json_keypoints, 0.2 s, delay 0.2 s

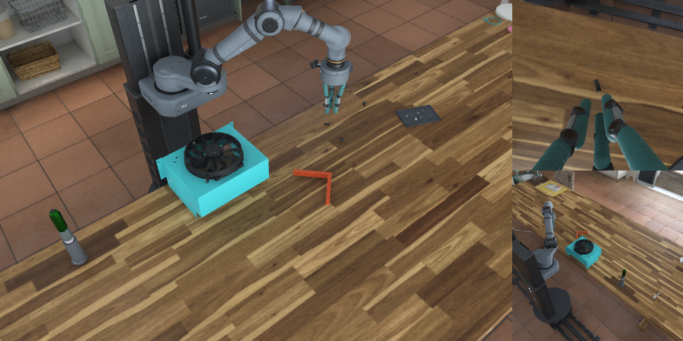R 475 423 88, 0 0 -100, -81 59 0, 20. Base. Camera 1433 -597 1205, -57 39 -72, 60 80 -4
{"arm": {"points": [474.8, 422.5, 208.4, 491.2, 410.8, 88.4, 458.9, 434.3, 88.4]}, "base": [0.0, 0.0, 0.000]}

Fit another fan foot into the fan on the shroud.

{"arm": {"points": [473.5, 418.2, 190.2, 483.1, 398.2, 70.2, 464.0, 437.9, 70.1]}}
